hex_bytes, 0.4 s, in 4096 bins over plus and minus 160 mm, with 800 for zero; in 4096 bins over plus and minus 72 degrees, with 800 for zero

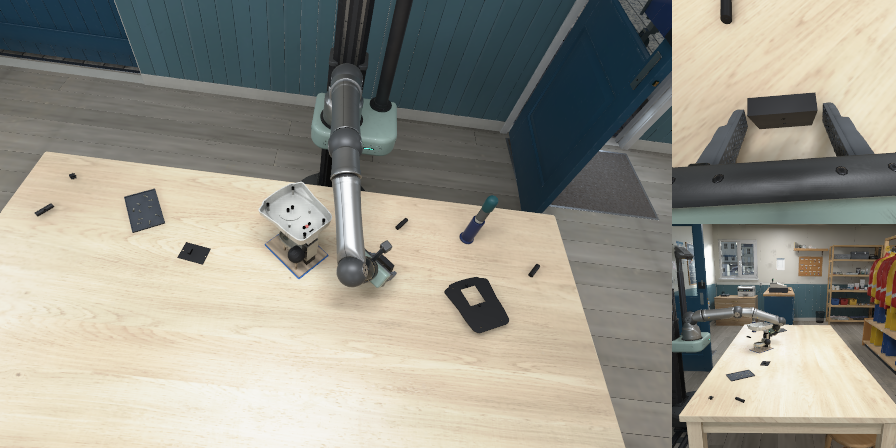R 234 995 550, 52 71 49, 68 0 -73, 72. Base. Camera 1788, 8 82 57, 100 -9 0

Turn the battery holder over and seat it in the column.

82880980680470A804584800800800
